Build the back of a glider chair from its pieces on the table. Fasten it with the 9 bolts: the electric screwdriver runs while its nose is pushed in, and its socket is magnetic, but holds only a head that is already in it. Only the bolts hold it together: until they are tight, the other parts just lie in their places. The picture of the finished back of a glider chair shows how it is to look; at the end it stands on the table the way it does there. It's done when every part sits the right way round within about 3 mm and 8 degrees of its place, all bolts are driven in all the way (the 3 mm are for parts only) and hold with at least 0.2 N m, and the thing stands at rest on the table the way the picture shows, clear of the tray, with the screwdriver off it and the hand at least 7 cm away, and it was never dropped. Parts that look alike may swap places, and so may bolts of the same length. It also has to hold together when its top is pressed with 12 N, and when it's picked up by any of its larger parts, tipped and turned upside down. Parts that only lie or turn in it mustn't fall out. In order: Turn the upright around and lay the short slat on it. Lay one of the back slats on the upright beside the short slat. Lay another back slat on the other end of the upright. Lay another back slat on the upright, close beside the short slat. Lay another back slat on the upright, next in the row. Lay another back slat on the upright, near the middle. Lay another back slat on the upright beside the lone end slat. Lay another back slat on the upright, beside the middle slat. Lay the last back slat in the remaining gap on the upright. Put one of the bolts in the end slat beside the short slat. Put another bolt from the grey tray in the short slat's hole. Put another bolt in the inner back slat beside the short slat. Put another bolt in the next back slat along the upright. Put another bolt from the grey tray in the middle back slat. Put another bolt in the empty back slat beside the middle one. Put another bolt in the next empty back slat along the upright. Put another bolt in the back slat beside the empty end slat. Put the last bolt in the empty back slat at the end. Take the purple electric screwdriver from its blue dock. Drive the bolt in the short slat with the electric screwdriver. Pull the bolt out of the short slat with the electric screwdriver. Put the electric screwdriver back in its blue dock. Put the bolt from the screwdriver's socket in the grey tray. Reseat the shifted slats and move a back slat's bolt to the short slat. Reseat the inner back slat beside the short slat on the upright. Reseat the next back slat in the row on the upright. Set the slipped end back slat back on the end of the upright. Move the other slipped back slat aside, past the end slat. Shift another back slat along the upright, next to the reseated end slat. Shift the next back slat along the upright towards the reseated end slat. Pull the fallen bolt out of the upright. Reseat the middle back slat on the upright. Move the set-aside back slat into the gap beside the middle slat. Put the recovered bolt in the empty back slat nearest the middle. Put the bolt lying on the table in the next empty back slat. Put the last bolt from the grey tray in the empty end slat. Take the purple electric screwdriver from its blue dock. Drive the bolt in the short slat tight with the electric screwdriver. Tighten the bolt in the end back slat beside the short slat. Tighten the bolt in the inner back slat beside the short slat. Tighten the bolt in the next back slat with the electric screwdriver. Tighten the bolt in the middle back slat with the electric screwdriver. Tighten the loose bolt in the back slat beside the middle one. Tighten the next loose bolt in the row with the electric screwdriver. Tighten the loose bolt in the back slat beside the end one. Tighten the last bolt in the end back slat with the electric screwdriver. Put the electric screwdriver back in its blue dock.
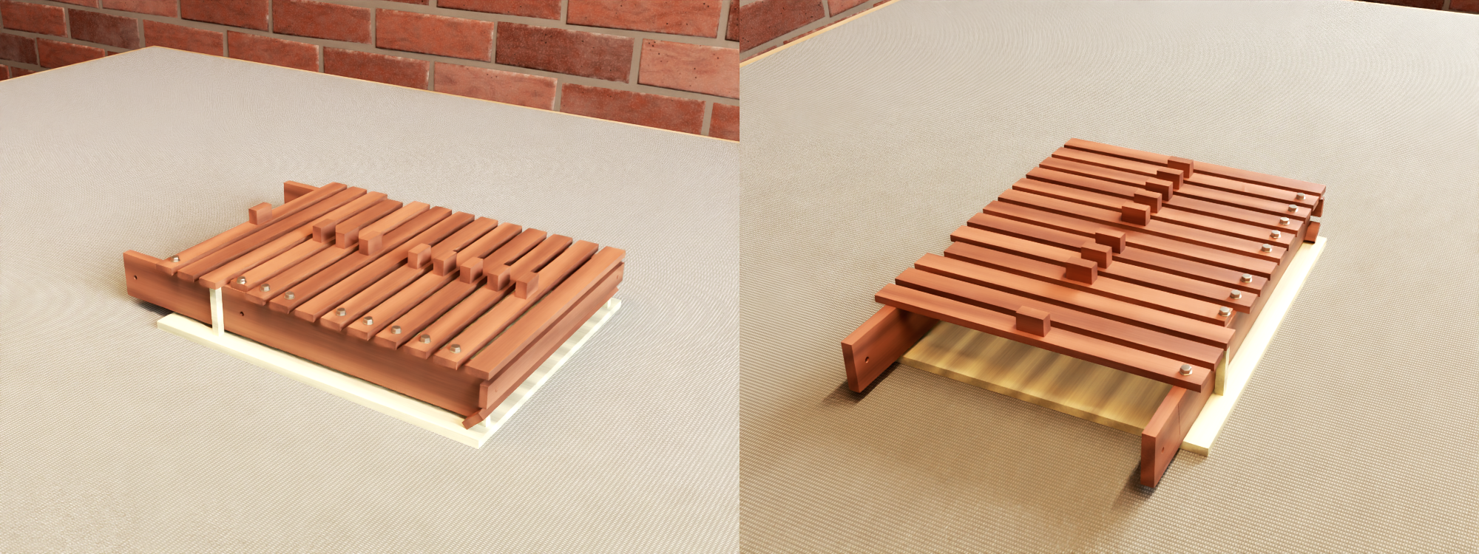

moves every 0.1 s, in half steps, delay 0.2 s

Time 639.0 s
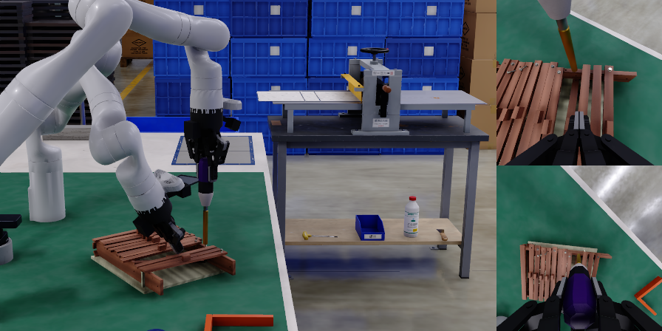C514 R475611676500600501568501427033e429517615 L459650657533585542568510427000e411543689

R500512500
R500510500 L500504500
L500506500
R498510500 L500508500
hold
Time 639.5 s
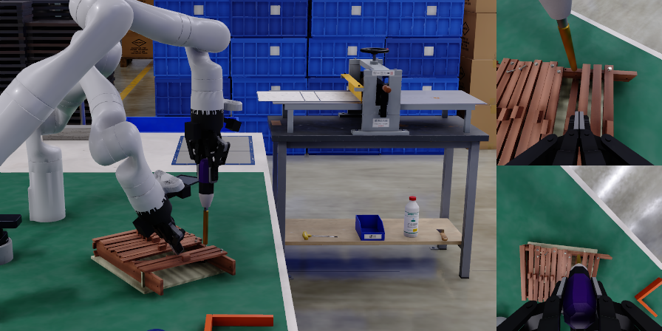C514 R475612676500600501568501427033e429517615 L459650657533585542568510427000e411543689

L502510500
L502512500
L502514500
R499510496496504501500
hold
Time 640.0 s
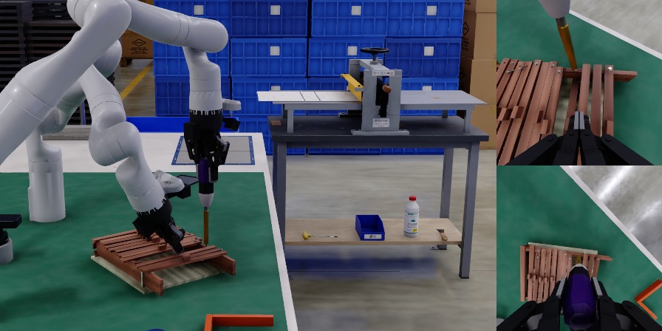C514 R475612676502600502569501428034e429516615 L459650657533584543568510427000e411543689

L500516500
hold
hold
hold
R500510498
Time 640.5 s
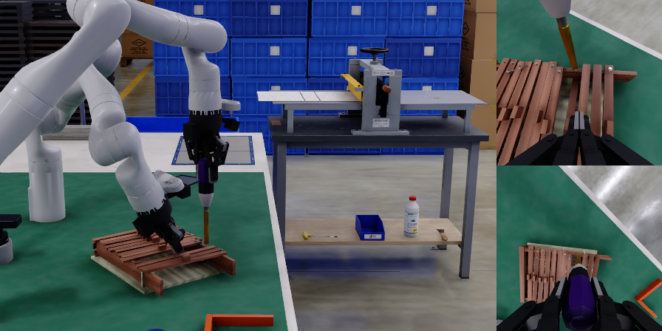C514 R475612676502600502568500427036e428516615 L459650657533584543568510427000e411543689

R500508500
hold
hold
hold
hold
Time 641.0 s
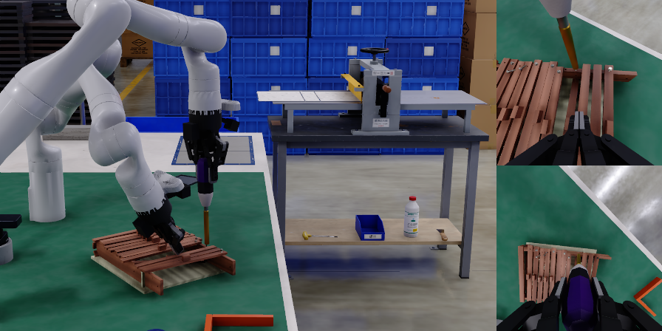C514 R475613676502600501568499427036e428516616 L459650657533584543568510427000e411543689

hold
hold
hold
hold
hold
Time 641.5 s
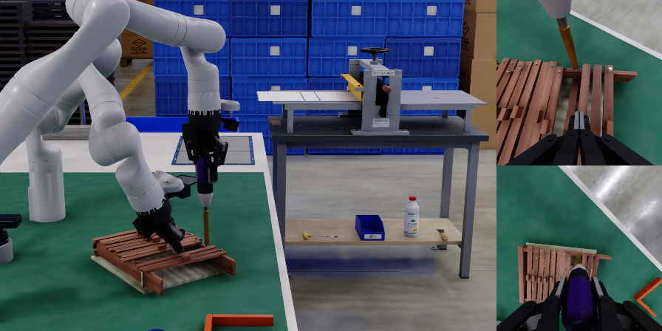C514 R475612676503600501568499427036e428516615 L459650657533584543568510427000e411543689

hold
hold
hold
hold
hold
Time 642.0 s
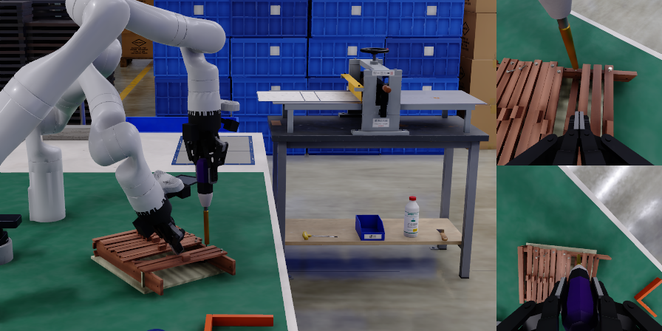C514 R475612676503600501568499427036e428516615 L459650657533584543568510427000e411543689

hold
hold
hold
hold
hold
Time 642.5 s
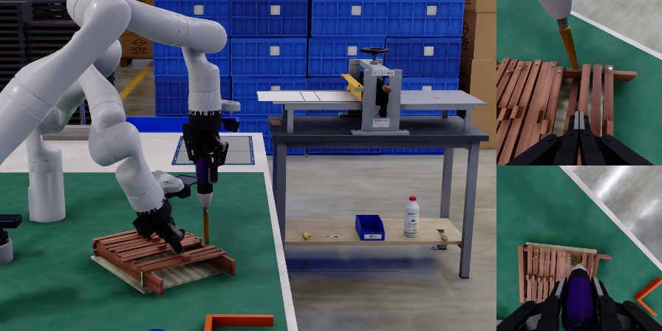C514 R475612676502600501568499426036e428516615 L459650657533584543568510427000e411543689

hold
hold
hold
hold
hold
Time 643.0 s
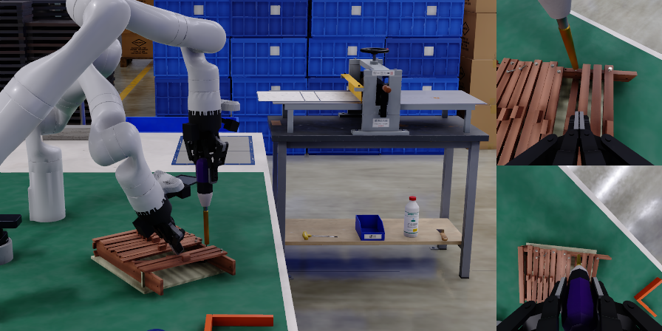C514 R475613676503600501568499427036e428516615 L459650657533584543568510427000e411543689

hold
hold
hold
hold
hold
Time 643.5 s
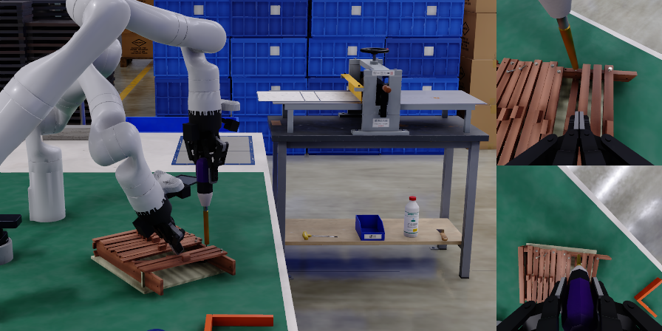C514 R475613676502600501568499426036e428516615 L459650657533584543568510427000e411543689

hold
hold
hold
hold
hold
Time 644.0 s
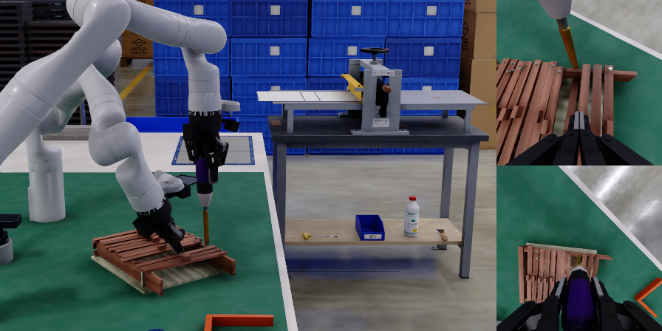C514 R475613676502600501568499426036e428516615 L459650657533584543568510427000e411543689

hold
hold
hold
hold
hold
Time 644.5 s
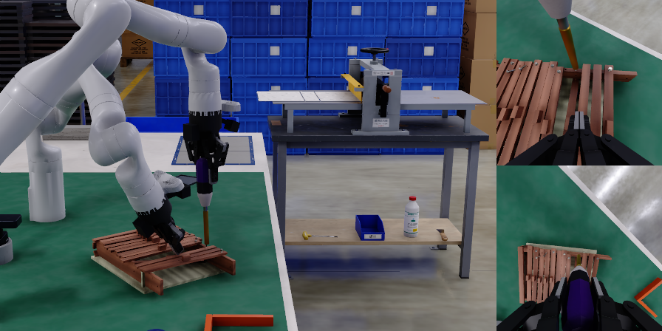C514 R475613676502600501568499426036e428516615 L459650657533584543568510427000e411543689

hold
hold
hold
R500504500
R500504500
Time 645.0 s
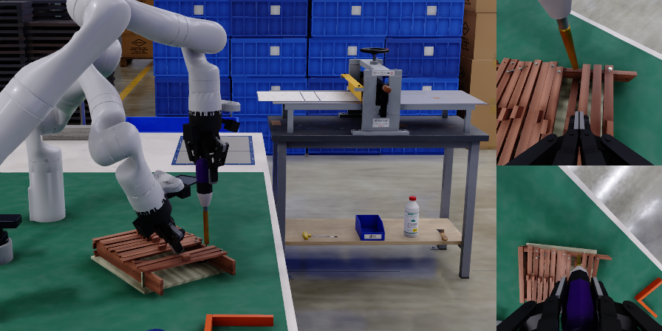C514 R475613676502600501568500426036e428516615 L459650657533584543568510427000e411543689

hold
hold
R500504500
hold
hold
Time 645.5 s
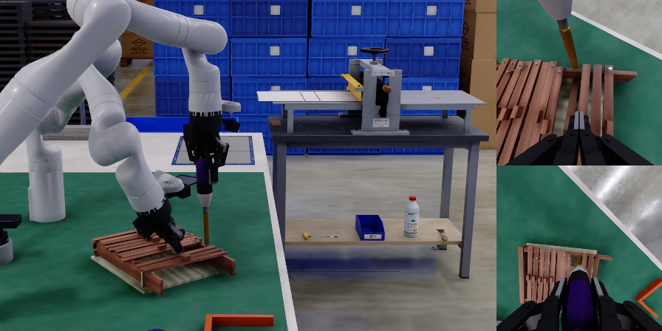C514 R475613676502600502568500426036e429516615 L459650657533584543568510427000e411543689

hold
hold
hold
hold
hold
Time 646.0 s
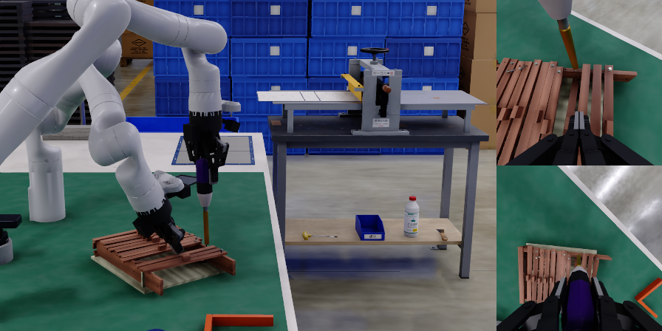C514 R475613676502600501568499426036e428516615 L459650657533584542568510427000e411543689

hold
hold
hold
hold
hold
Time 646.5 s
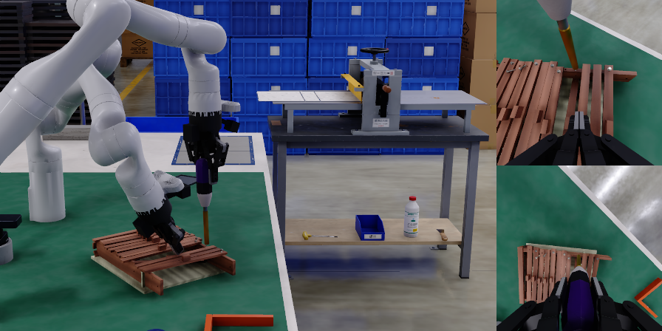C514 R475613676502600501568499426036e428516615 L459650657533584542568510427000e411543689

hold
hold
hold
hold
hold
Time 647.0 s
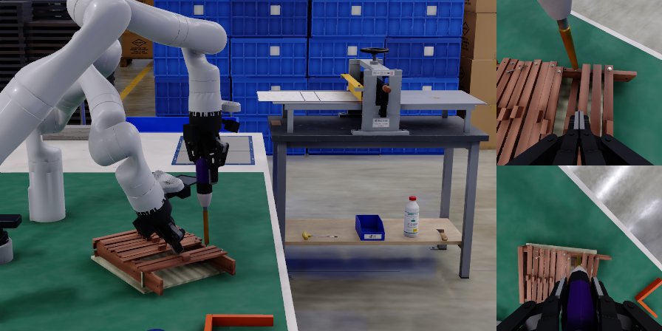C514 R475613676502600501568499426036e429516615 L459650657533584542568510427000e411543689

hold
hold
hold
hold
hold
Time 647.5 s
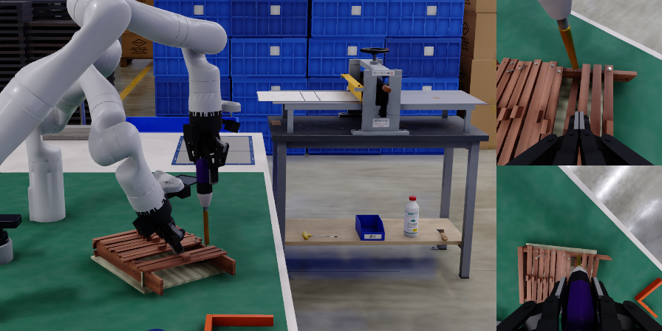C514 R475613676502600501568499426036e429516615 L459650657533584542568510427000e411543689

hold
hold
hold
hold
hold
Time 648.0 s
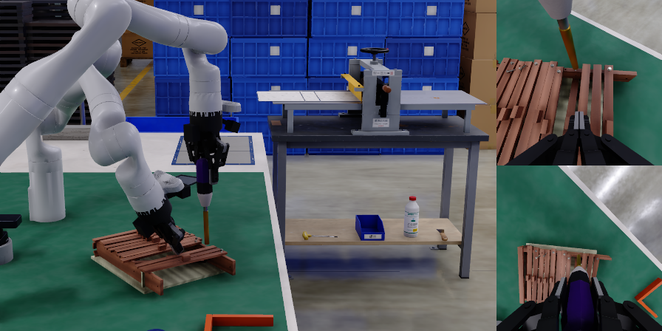C514 R475613676502600501568499426036e429516615 L459650657533584542568510427000e411543689

hold
hold
R498504500
R498502500
R500504500
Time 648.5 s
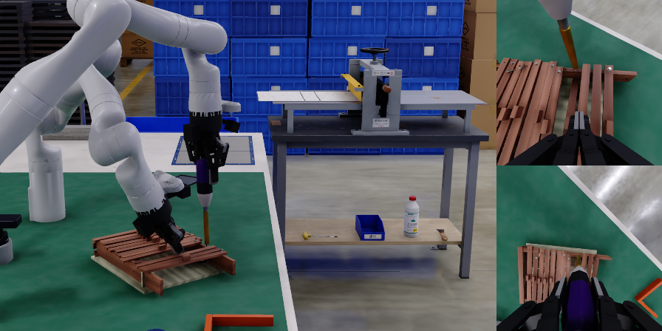C514 R475613676502600501568499426036e429516615 L459650657533584542568510427000e411543689

R500502500
hold
hold
hold
hold
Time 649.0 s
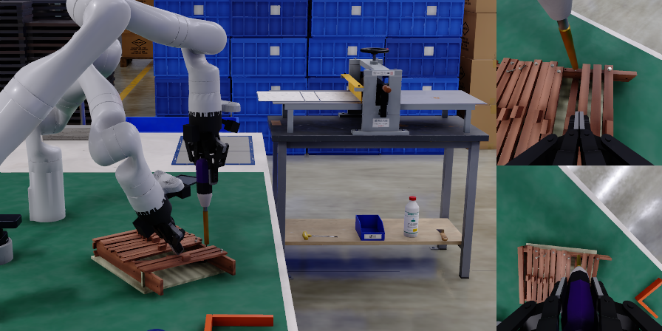C514 R475613676503600501568499426036e428516615 L459650657533584542568510427000e411543689

R500504500
hold
hold
hold
hold
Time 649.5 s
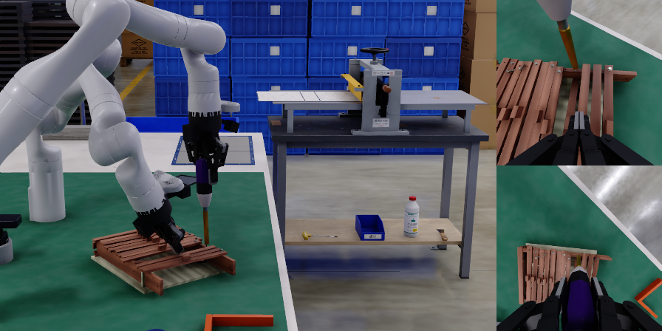C514 R475613676503600501568499427036e428516615 L459650657533584542568510427000e411543689

hold
hold
R500502498
hold
R500502498
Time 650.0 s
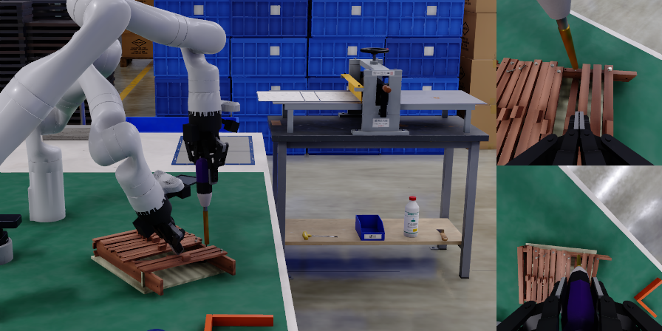C514 R475613676503600501568499427036e428516616 L459650657533584542568510427000e411543689

hold
hold
hold
hold
hold
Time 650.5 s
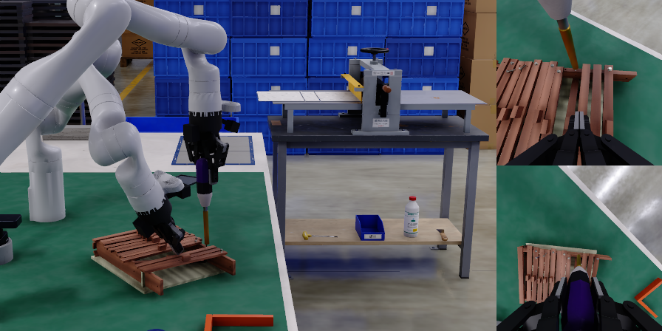C514 R475613676502600501568499426036e428516615 L459650657533584542568510427000e411543689

hold
R500500500
hold
R498498500
hold
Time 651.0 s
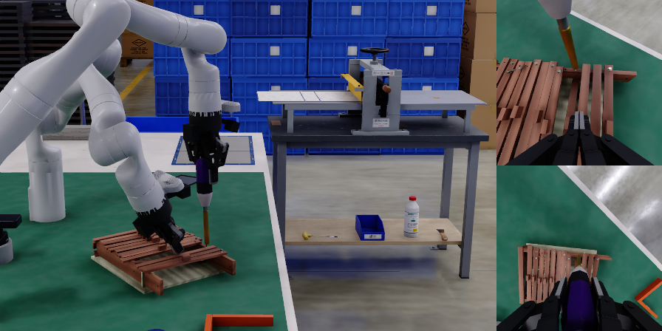C514 R475613676502600502568500426036e428516615 L459650657533584542568510427000e411543689

R498496500
R500494500
hold
R500492500
hold
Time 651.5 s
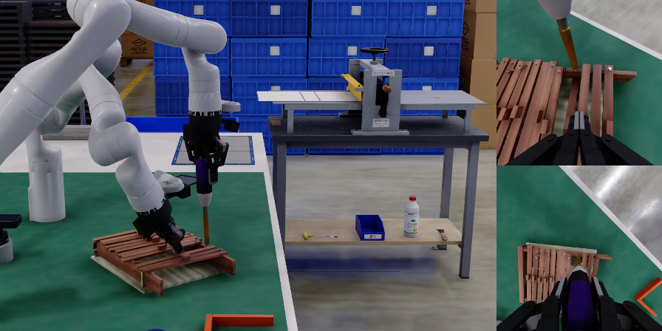C514 R475613676502600501568499426036e428516615 L459650657533584542568510427000e411543689

hold
R500490502
hold
R500488500
hold
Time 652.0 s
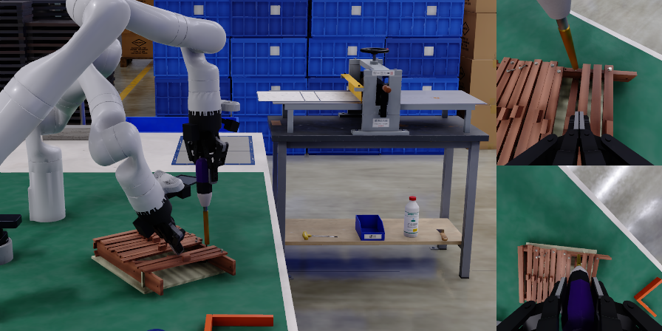C514 R475613676502600501568499427036e428516615 L459650657533584542568510427000e411543689

hold
L498516502
hold
hold
hold
